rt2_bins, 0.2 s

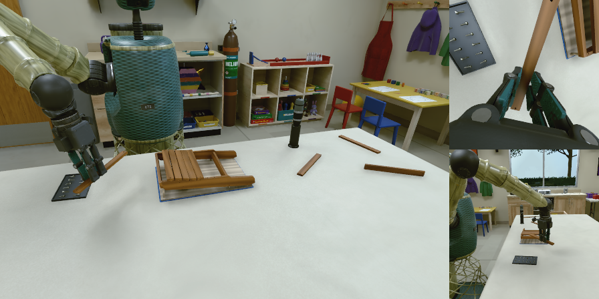R 726 -187 115, 1 20 -98, 64 75 16, 20. Base. Camera 1460 -47 517, -85 29 -45, 31 95 2

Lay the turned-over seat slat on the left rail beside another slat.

0 120 163 132 131 119 165 222 128 128 128
